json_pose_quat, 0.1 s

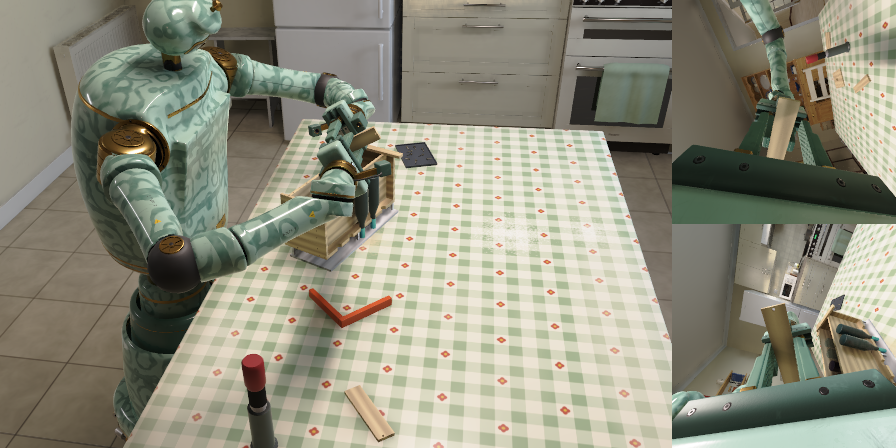R 499 -82 1112, 0 100 0, 50 0 -87, 28. L 463 -55 1092, 1 -100 0, 51 0 -86, 43. Base. Camera 739 -1306 1723, -19 82 -54, 98 20 -4
{"right": {"position": [0.499, -0.082, 1.112], "rotation": [0.684, -0.683, -0.183, -0.180], "gripper": 0.028}, "left": {"position": [0.463, -0.055, 1.092], "rotation": [0.188, 0.182, 0.682, -0.683], "gripper": 0.043}, "base": [0.000, 0.000, 0.000]}

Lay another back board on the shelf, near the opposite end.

{"right": {"position": [0.499, -0.088, 1.113], "rotation": [0.684, -0.683, -0.183, -0.181], "gripper": 0.025}, "left": {"position": [0.462, -0.038, 1.093]}}
